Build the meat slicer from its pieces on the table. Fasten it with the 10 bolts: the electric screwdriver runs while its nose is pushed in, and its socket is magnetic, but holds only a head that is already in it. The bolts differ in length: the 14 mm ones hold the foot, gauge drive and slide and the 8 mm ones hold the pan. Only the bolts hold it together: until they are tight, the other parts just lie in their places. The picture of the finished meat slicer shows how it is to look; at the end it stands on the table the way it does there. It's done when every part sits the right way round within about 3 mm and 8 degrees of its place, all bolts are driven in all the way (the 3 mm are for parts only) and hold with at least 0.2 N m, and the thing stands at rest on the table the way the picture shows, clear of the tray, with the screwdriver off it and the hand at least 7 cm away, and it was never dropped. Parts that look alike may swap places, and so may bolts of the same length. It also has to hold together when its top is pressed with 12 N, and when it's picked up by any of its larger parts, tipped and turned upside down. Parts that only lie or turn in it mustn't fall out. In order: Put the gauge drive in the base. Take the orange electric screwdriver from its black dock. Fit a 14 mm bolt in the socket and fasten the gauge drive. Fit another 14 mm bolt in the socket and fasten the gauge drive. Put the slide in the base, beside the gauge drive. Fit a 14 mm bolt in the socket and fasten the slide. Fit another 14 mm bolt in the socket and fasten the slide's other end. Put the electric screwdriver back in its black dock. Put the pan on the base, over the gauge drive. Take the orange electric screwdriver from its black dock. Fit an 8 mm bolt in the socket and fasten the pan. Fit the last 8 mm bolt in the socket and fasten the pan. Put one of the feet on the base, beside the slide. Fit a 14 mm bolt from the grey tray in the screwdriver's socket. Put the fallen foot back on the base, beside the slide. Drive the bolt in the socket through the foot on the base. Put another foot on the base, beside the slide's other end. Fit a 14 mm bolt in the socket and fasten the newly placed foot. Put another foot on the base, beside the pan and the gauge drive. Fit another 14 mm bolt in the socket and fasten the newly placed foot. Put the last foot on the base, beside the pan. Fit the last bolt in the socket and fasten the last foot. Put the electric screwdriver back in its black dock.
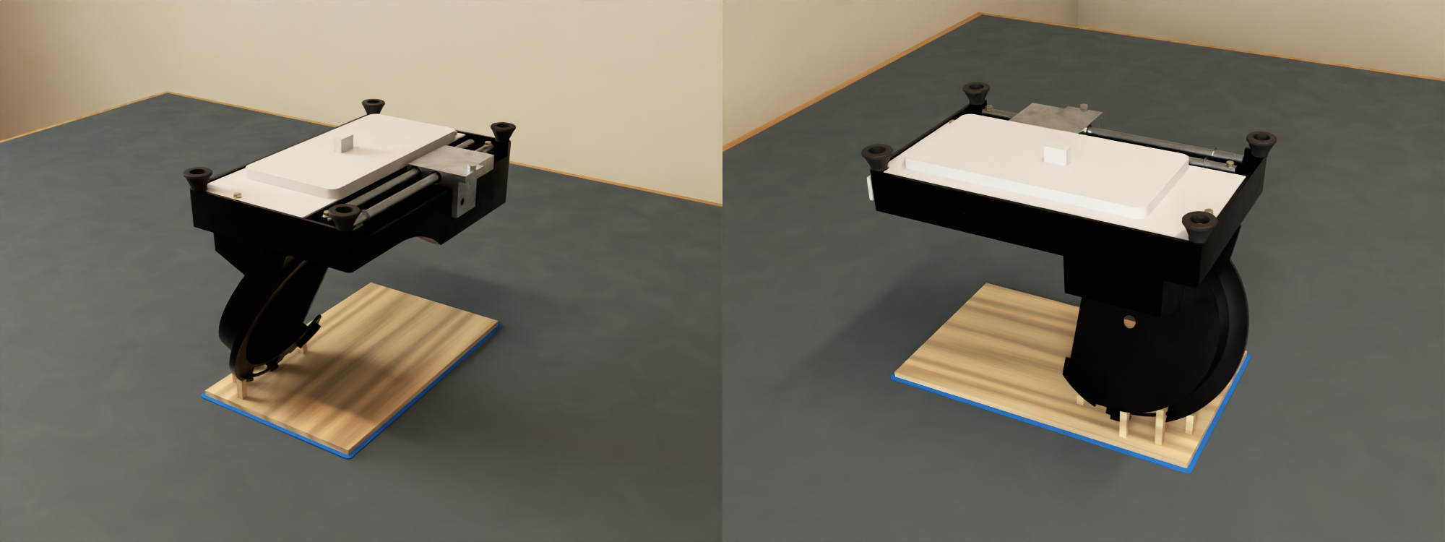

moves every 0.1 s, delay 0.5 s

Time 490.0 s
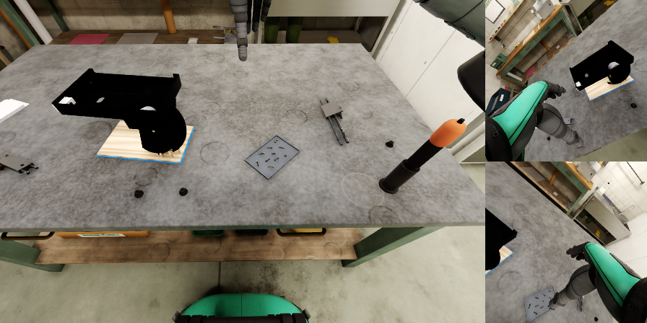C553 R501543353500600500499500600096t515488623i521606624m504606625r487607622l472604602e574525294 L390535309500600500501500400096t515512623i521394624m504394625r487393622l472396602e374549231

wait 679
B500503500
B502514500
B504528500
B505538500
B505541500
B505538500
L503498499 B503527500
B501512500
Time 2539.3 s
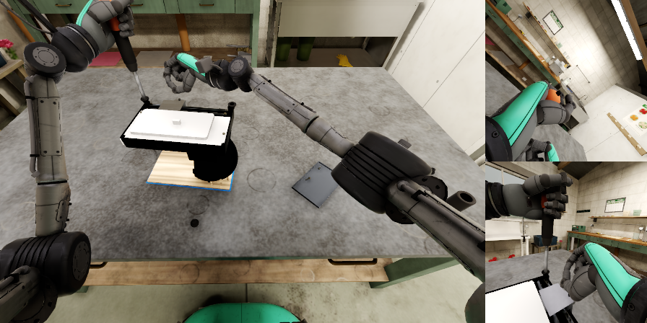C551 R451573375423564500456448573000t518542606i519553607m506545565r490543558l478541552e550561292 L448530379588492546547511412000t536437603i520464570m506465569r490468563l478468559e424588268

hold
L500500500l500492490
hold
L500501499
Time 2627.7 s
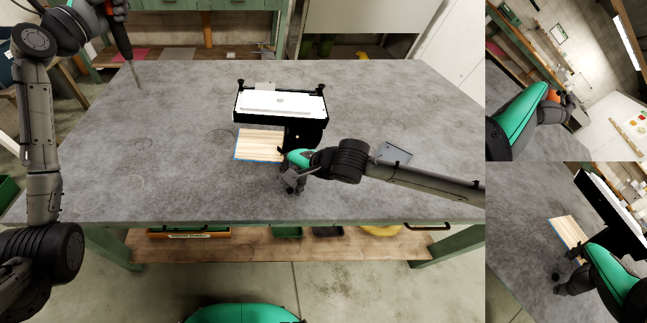C551 R535617327500600500468500595064t516515627i523593628m506594626r490540563l479540557e616556259 L448523380588491546547511412000t536437603i520464570m506465569r491468563l478468559e422585270

Rt498483504i501501501m500499502r500501500l501500500e500497503
Rm500503503r500500506l500499504
R501500499
hold
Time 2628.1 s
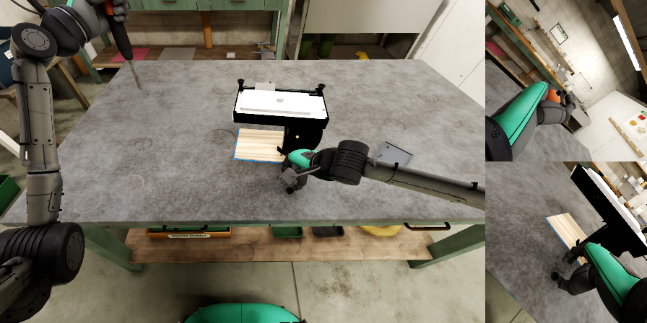C551 R536617327500600500473500596031t517533623i523578626m506580625r490540559l479540554e615557259 L448523380588491546547511412000t536437603i520464570m506465569r491468563l478468559e422585270

Rr500500502l500500502
Rr500500502
Rl500499502
hold
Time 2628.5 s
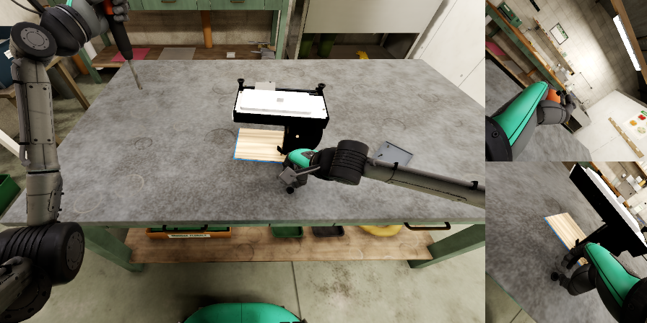C551 R536617327500600500474500596029t515526624i524570625m506571625r491540561l479540555e615556259 L448522380588491546547511412000t536437603i520464570m505465569r491468564l478468559e422584270

hold
hold
hold
hold
Lm500491491
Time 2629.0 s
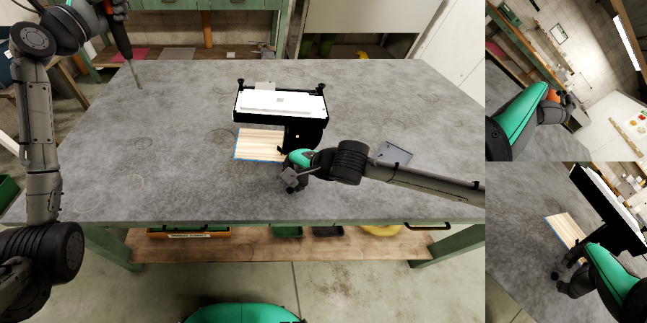C551 R536617327500600500474500596034t515522624i524571625m506571625r491540565l478539559e616556259 L448522380588491546547511412000t536437603i520464570m505465569r491468564l478468559e422584270

Li502491485
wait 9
Ll501492491
R500501500
R500505500 Lm501490491
R500510500
R500516500 Lr500488491
R499520499
R499518499
R500513500 Lm500491491
R500508500 Li501490486
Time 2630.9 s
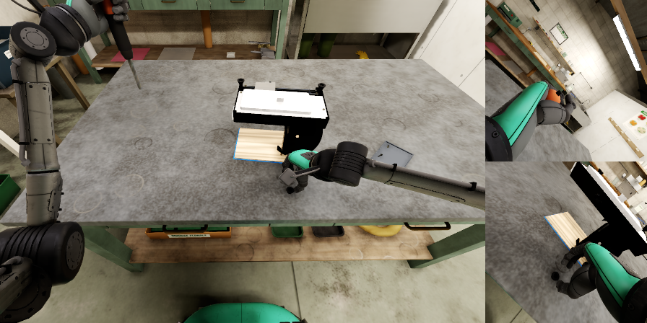C551 R536618327500600500474500596034t515522624i524571625m506571625r491540566l478539559e615556259 L448522380588491546547511412000t536437603i520464570m506465569r491468563l478468559e422584270

R500504500 Lm499491491
hold
hold
Rt500504500i500496500m500497500
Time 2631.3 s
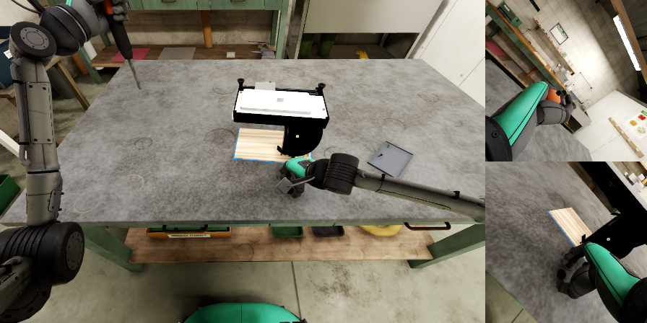C551 R536626327500600500473500596034t515522624i524571625m506571625r491540566l478539559e614559259 L448522380588491546547511412000t536437603i520464570m506465569r491468564l478468559e422584270

Rt500505500i500495500m500496500
Rm500496500 Ll500493491
Ri500499500m500499500
Rt500502500i500499500m500499500r499500499l501501499
Ri500499500r499500498l501501498
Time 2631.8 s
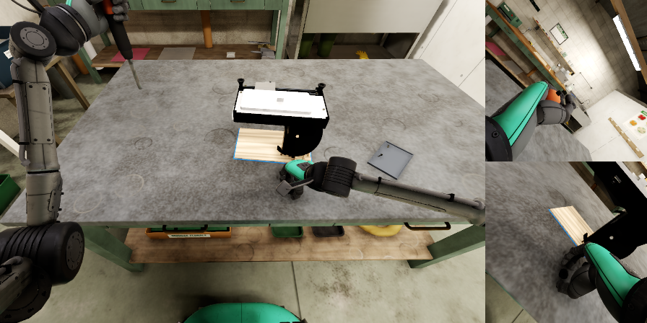C551 R536628327500600500474500596034t515522624i524571625m506571625r491540566l478539559e613560259 L448522380588491546547511412000t536437603i520464570m505465569r491468564l478468559e422584270

Ri500498500m500499500 Lr500488490
Rt500502500m500499500r500501498 Li502491486
Rm500499500l500500499
Rt500502500i500499500m500499500
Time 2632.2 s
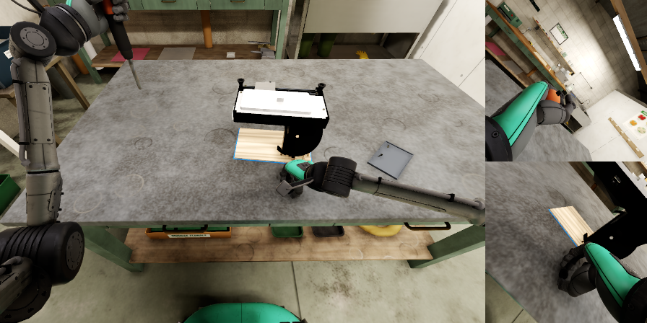C551 R536628327500600500474500596025t515527624i524567625m506568625r491540566l478539559e613560259 L448522380588491546547511412000t536437603i520464570m505465569r491468564l478468559e422584270

Ri500498500m500498500
Rt500502500
hold
Ri500498500m500498500
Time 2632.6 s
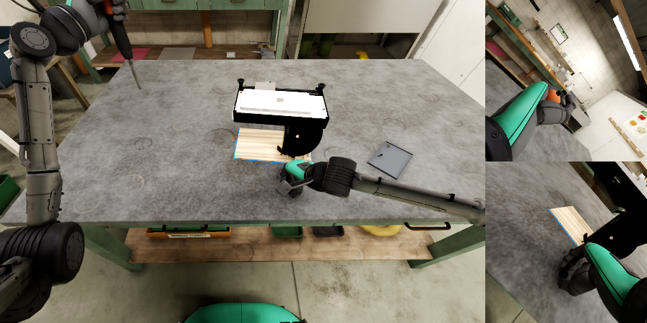C551 R536628327500600500474500596022t515529624i524565625m506566625r490541563l479540557e613560259 L448522380588491546547511412000t536437603i520464570m505465569r491468563l478468559e422584270

Rt500502500
Rt500503499
Ri500498499
Rm500498499
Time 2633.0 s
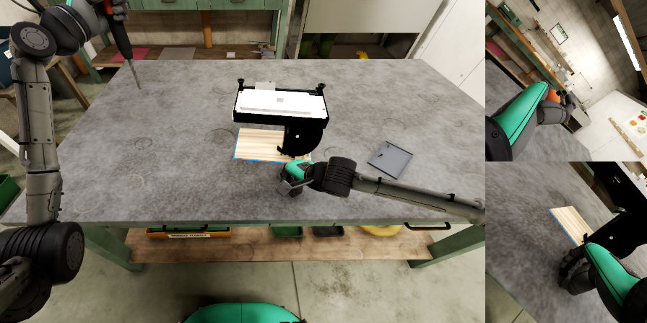C551 R536628327500600500474500596019t515530624i524563626m506565625r490541563l479540557e613560259 L448522380588491546547511412000t536437603i520464570m505465569r491468563l478468559e422584270

hold
hold
Rm500498500
Lm500490491
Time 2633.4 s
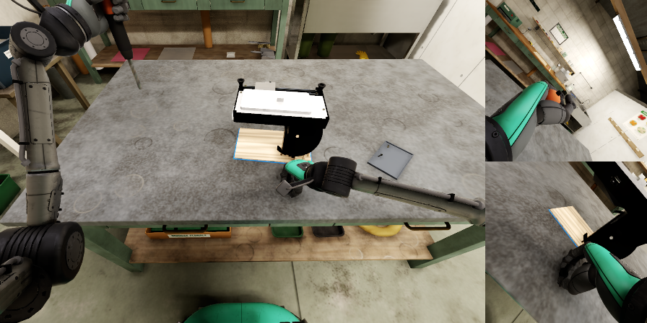C551 R536628327500600500474500596017t515531624i524563626m506564625r490541563l479540557e614560259 L448522380588491546547511412000t536437603i520464570m505465569r491468563l478468559e422584270

hold
hold
hold
Ll501492491
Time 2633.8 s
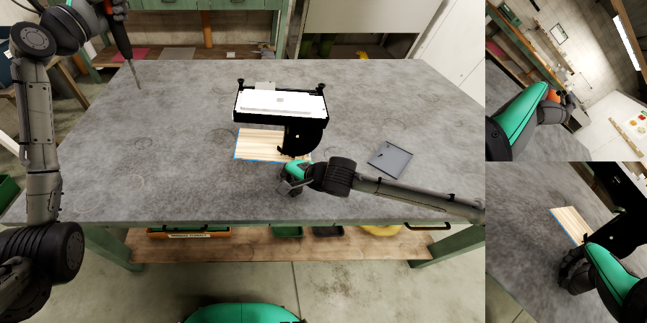C551 R536628327500600500474500596017t515530624i524562625m506564625r490541563l479540557e613560259 L448522380588491546547511412000t536437603i520464570m505465569r491468563l478468559e422584270

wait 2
R501498499
R501495499
R500489500
R500484500
R500482500
R500483499
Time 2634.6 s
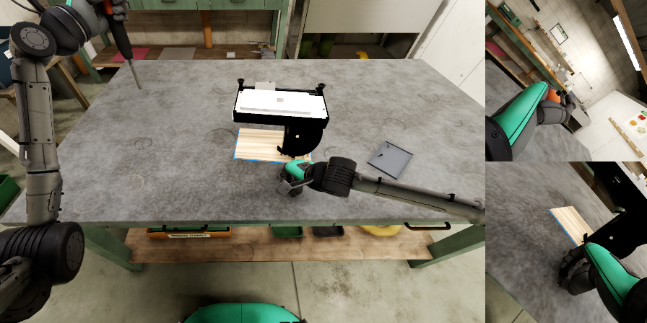C551 R536628327500600500474500596017t515530624i524562625m506563625r490541563l479540557e613560259 L448522380588491546547511412000t536437603i520464570m505465569r491468563l478468559e422584270

R501489499
Rt501503500
R500499500
hold
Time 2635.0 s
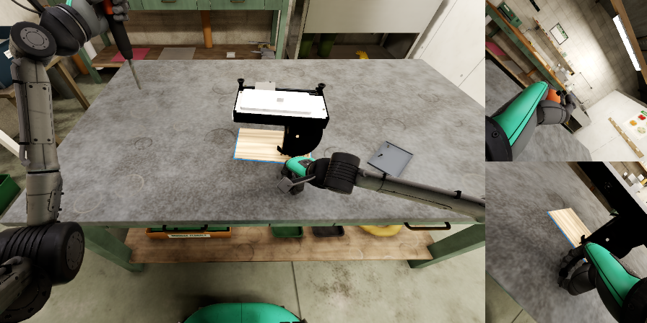C551 R536624327500600500474500596017t515530624i524562625m506563625r490541563l479540557e614559259 L448522380588491546547511412000t536437603i520464570m505465569r491468563l478468559e422584270

hold
Ll500493491
hold
Li501490486
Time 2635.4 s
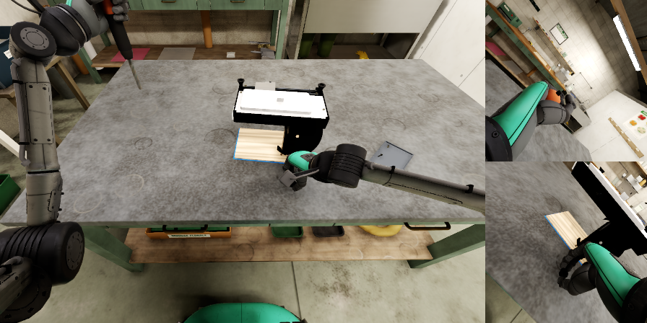C551 R536619327500600500474500596017t515530624i524562625m506563625r490541563l479540557e615557259 L448522380588491546547511412000t536437603i520464570m505465569r491468563l478468559e422584270

hold
Rt500503499
Lm501491491
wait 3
Lm500491491
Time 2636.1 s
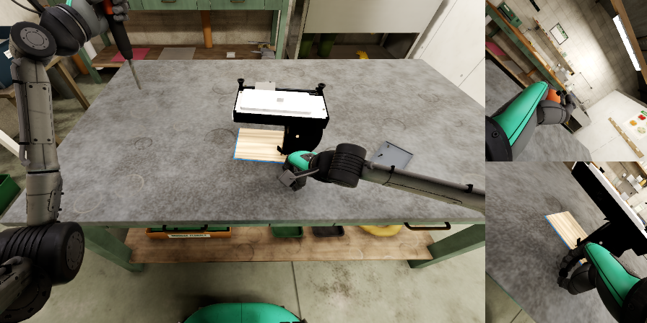C551 R536619327500600500474500596017t516530625i524562625m506563625r490541563l479540557e615557259 L448522380588491546547511412000t536437603i520464570m505465569r491468563l478468559e422584270

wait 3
Rt499503499 Lm499491491
R498498500
R494494501500498500500 Lr500488491
R487488504500496500500
R477480507500495499500t501503499e488498518
R468473509500493499500
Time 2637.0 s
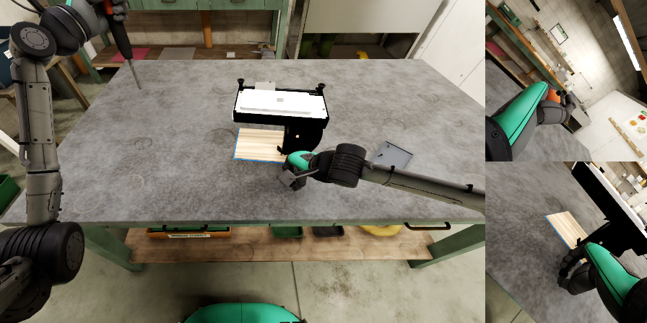C551 R536619327500600500474500596017t516530624i524562625m506563625r490541563l479540557e615557259 L448522380588491546547511412000t536437603i520464570m506465569r491468563l478468559e422584270

R464470511500491500500
R463470512500491500500
R463468513501491499500t500503500
R463468512501491499500
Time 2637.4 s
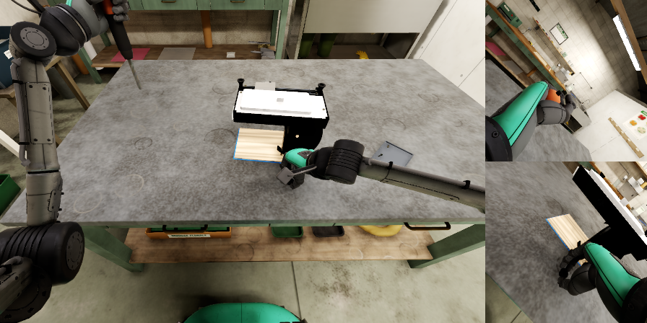C551 R532616329500600500470500595017t515530624i524562625m506563625r490541563l479540557e612557264 L448522380588491546547511412000t536437603i520464570m505465569r491468564l478468559e422584270

R463469511500491500500e473489527
R463469510500491500500 Li502491486m500491491
R463469510501491500500 Ll501492491
R464469511501491500500
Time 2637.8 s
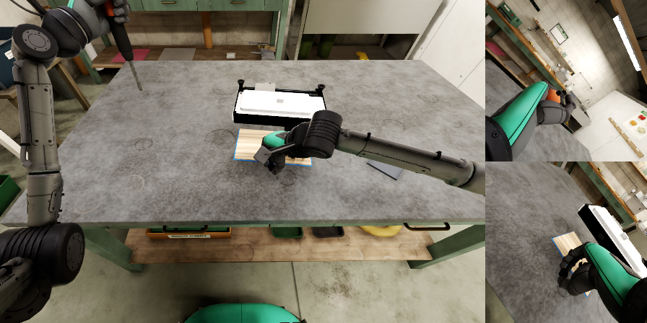C551 R519605333501600500460500592017t515530624i524562625m506563625r490541563l479540557e605557273 L448523380588491546547511412000t536437603i520464570m505465569r491468564l478468559e422585270

R466470512500491500500
R472473514500491500500 Lr500488490
R487480520501491500500
R502488527501492500500
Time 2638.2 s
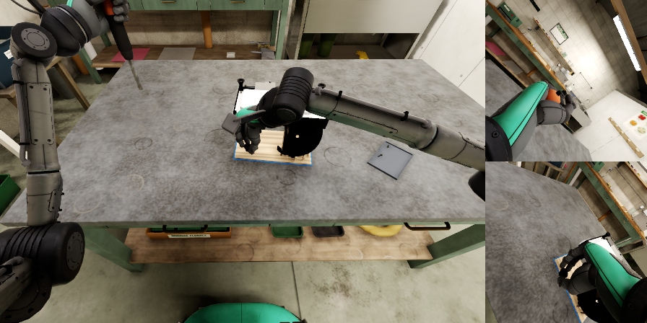C551 R503591339502600500448501585017t515530625i524562625m506563625r490541563l479540557e593553284 L448523380588491546547511412000t536437603i520464570m505465569r491468564l478468559e422585270

R516495533501492500500
R522499534501493500500
R519500526500495500500
R511500516500497500500
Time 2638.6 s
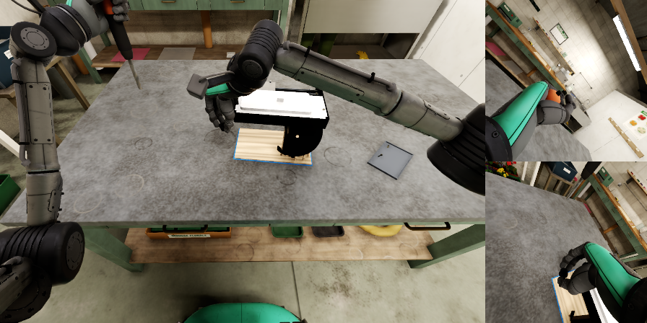C551 R488579344502600501436501577017t515530625i524562625m506563625r490541563l479540557e579548292 L448522380588491546547511412000t536437603i520464570m505465569r491468564l478468559e422584270

R505500507501498500500
hold
hold
Ll500493491
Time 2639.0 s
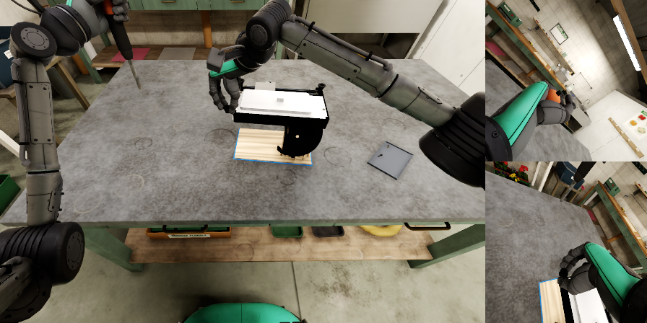C551 R493576358503600502428501569017t515530625i524562625m506563625r490541563l479540557e577546293 L448522380588491546547511412000t536437603i520464570m505465569r491468563l478468559e422584270

hold
Lm501491491
hold
hold
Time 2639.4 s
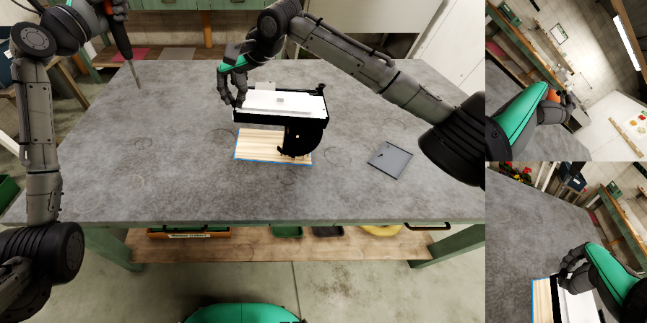C551 R496576362503600502425501566017t515530625i524562625m506563625r490541563l479540557e577546294 L448522380588491546547511412000t536437603i520464570m505465569r491468563l478468559e422584270

hold
hold
Lm500491491
hold
hold
Lm499491491
Rt500504499
hold
hold
Rt500503499
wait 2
Li501490486
hold
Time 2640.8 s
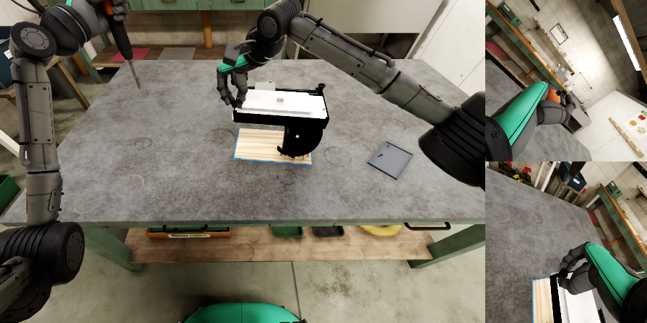C551 R496576362503600502425501566017t515531624i524562625m506563625r490541563l479540557e577546294 L448522380588491546547511412000t536437603i520464570m505465569r491468563l478468559e422584270

hold
Ll501492491
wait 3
R500500499
R500503499502500501500
R501506498504501502500 Lm500490491
R501506498 Lr500488491
R500505499e503500499
hold
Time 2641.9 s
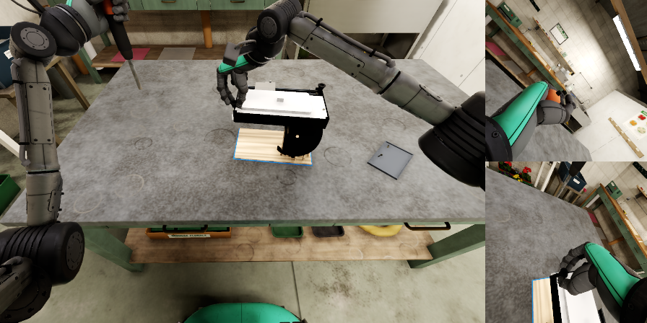C551 R496576362503600502425501566017t515531624i524562625m506563625r490541563l479540557e577546294 L448522380588491546547511412000t536437603i520464570m505465569r491468563l478468559e422584270

Ll500493491
hold
hold
hold
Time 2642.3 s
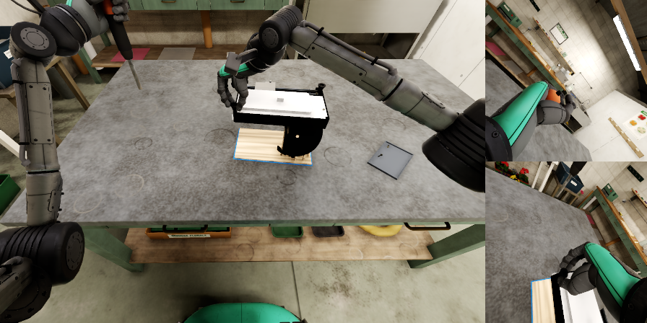C551 R496579362501600506426497567017t515531624i524562625m506563625r490541563l479540557e579548292 L448522380588491546547511412000t536437603i520464570m505465569r491468563l478468559e422584270

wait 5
Li502491486
Lm501491491
hold
hold
hold
hold
Lm500491491
hold
Lm499491491
Lr500488490
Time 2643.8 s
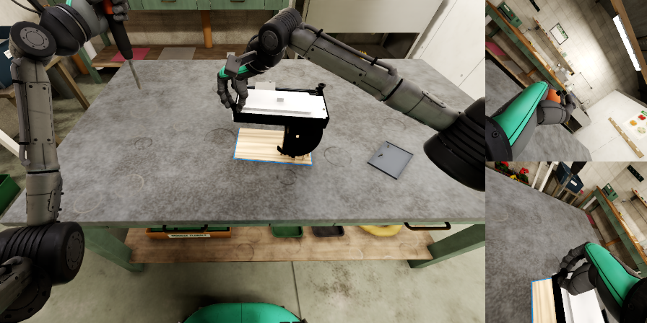C551 R496579362501600505426497567017t515531624i524562625m506563625r490541563l479540557e579547293 L448522380588491546547511412000t536437603i520464570m505465569r491468563l478468559e422584270

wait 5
Ll501492491
hold
hold
R500500499501499500500
R500501499501499501500
R501502499501500501500
hold
R500500499
hold
Rt500501500i500499500m500499500
Rt500499500i500501500m500501500
Ll500492492
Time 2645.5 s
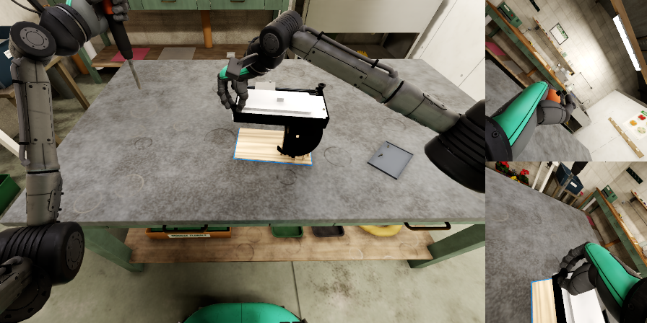C551 R496580362500600507425496566017t515531624i524562625m506563625r490541563l479540557e580548292 L448522380588491546547511412000t536437603i520464570m505465569r491468563l478468559e422584270

Rt500498500i500502500m500502500
Rt500497500i500503500m500503500
Rt500495500i500506500m500505500
Rr500500502l500500501 Li501490486m500491491l500493491
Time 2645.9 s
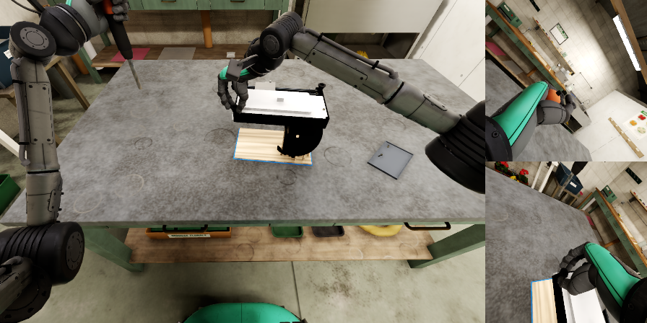C551 R496580362500600507425496567017t515531624i524562625m506563626r490541563l479540557e580548292 L448522380588491546547511412000t536437603i520464570m505465569r491468563l478468559e422584270

Rt500497500l500500502
Rr500500502
hold
R500497500i500501500r500499501l500500501
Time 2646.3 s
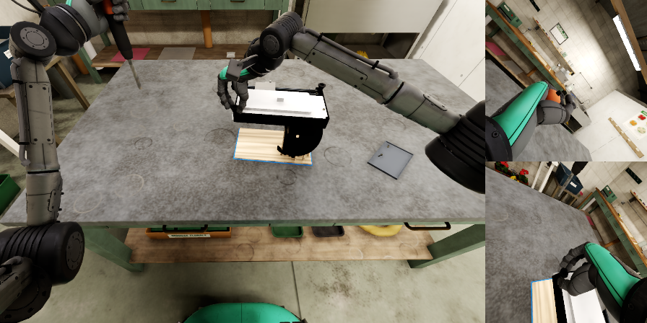C551 R496580362500600507425496567022t515528624i524564625m506566626r490541563l479540557e580548292 L448522380588491546547511412000t536437603i520464570m505465569r491468563l478468559e422584270

R500494500
R501486499
R502479498
R502478498
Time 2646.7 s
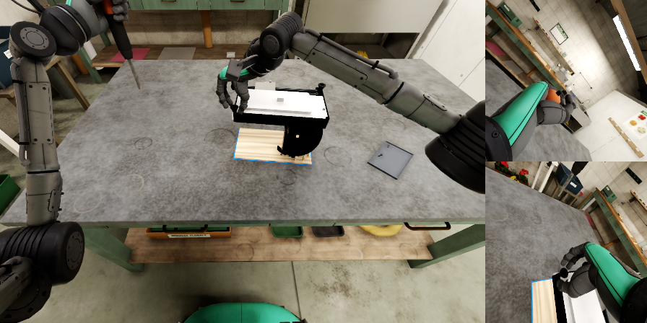C551 R496580362500600507425496567030t515524624i524569625m506570626r490541565l478540558e580548292 L448522380588491546547511412000t536437603i520464570m505465569r491468563l478468559e422584270

R500483498
R500490498l501499500
R500496499
hold
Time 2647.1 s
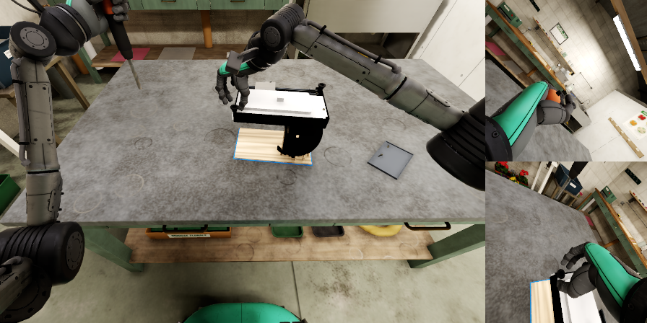C551 R496576362500600507425496567031t515524624i524570625m506570626r490540566l478540559e580547292 L448522380588491546547511412000t536437603i520464570m505465569r491468563l478468559e422584270

Lm501490491
hold
hold
hold
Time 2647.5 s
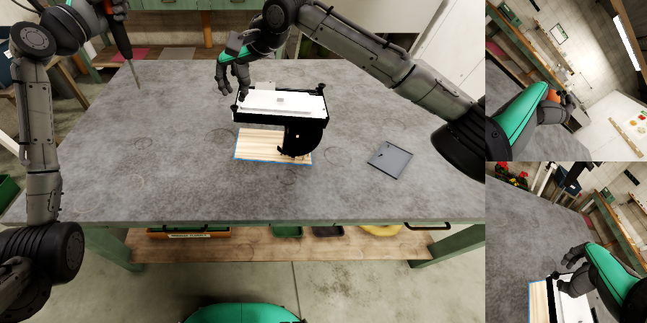C551 R496570361500600507425496566031t515524624i524570625m506570626r490540566l479539559e580544293 L448522380588491546547511412000t536437603i520464570m505465569r491468563l478468559e422584270

hold
Lm500491491
hold
Ll501492491
Lm499491491
hold
Li502491486
hold
hold
hold
Ll500493491
hold
hold
hold
hold
hold
hold
hold
Lm500490491
hold
hold
hold
hold
hold
hold
hold
hold
hold
hold
hold
hold
Lm501491491r501488491
hold
Ll501492491
hold
hold
Lm500491491
Lr500488491
Lm499491491
Li501490486
hold
hold
hold
Lr500488490
hold
Ll500493491
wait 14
Lr499488490
hold
B501497500
B504490500
B507479500
Lr500488491 B511468500
Lm501490491 B515458499
Li502491486 B518450499
B520444500
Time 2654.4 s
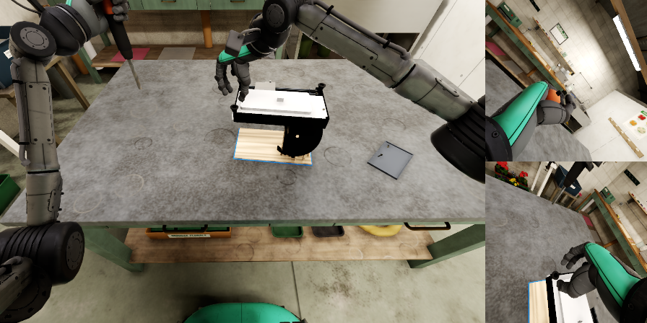C551 R496570361501600507425496566031t515524624i524570625m506570626r490540566l479539559e581544294 L448522380588491546547511412000t536437603i520464570m505465569r490468563l478468559e423584271

B521440500
B521438499
Lm500491491 B521439499
Lr501488490 B521442499
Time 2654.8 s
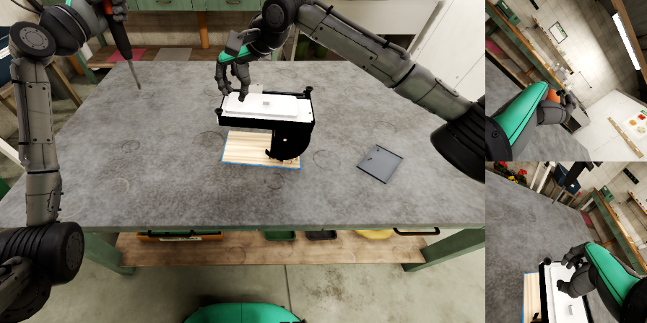C551 R496570361501600507425496566031t515524624i524570625m506570626r490540566l479539559e580544293 L448522380588491546547511412000t536437603i520464570m506465569r490468564l478468559e422584271

B519447500
Lm499491491 B516455500
B513464499
Ll501492491 B509474499
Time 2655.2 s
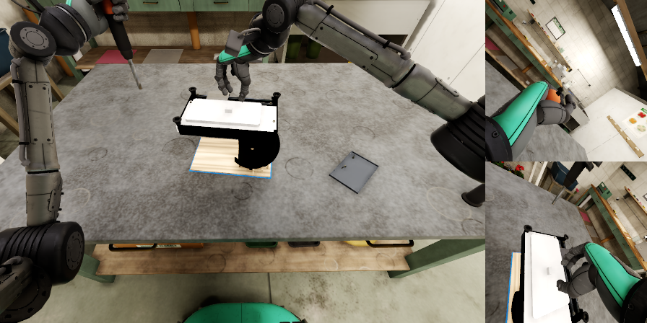C551 R496570361500600507425496567031t515524624i524570625m506570626r490540566l479539559e580544293 L448522380588491546547511412000t536437603i520464570m506465569r490468564l478468559e422584270

B505485500
hold
hold
hold
